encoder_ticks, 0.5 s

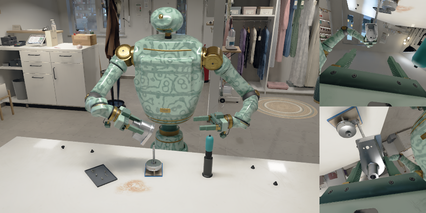R joints 45 27 -36 90 133 -106 -20, 442 -61 207, -29 81 -51, -95 -20 22, 61. L joints -13 45 -1 115 150 -61 104, 364 196 212, 34 -94 0, 94 34 -1, 92. Torso joints 342. Base. Camera 1554 244 735, -92 -18 -35, -19 98 0
2557,2357,1636,3077,3563,844,1818,61,1897,2563,2037,3357,3752,1355,3229,92,342,0,0,2048

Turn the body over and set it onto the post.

2496,2183,1675,3075,3504,913,1670,51,1960,2531,1968,3366,3669,1409,3260,92,342,0,0,2048
